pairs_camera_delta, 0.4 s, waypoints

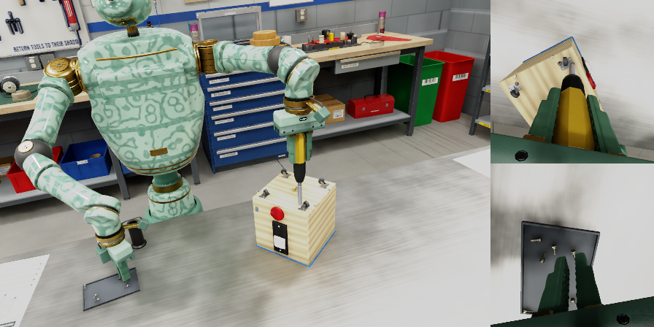R -331 303 964, 9 88 46, 70 27 -66, 9. L 133 -17 868, 8 88 47, -96 19 -19, 28. Base. Camera 730, -9 -88 -46

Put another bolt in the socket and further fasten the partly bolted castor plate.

R: position x=+0 y=+0 z=+0 grip=+1 | L: position x=+1 y=+7 z=+4 rotation rx=+0.1 ry=+0.0 rz=-0.1 grip=-28 | base forward=+0 left=+0 turn_left=+0.0
